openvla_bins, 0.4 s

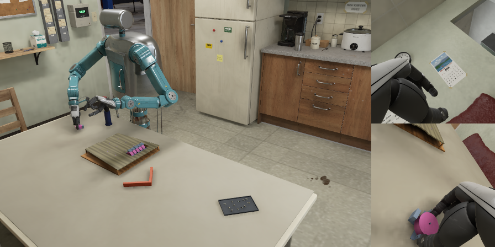R -700 18 2067, 3 91 42, 14 42 -90, 21, tips 15 21 124, 15 70 125, 6 45 63. L -507 -62 1655, -70 67 -26, 40 67 62, 14, tips 15 -26 124, 15 -68 125, 6 -44 74. Base. Camera 899, -3 -90 -43

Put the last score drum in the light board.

127 111 121 128 128 128 14 128 128 128 128 128 128 128 128 128 128 128 128 128 128 128 38 128 128 128 128 128 128 128 128 128 128 128 128
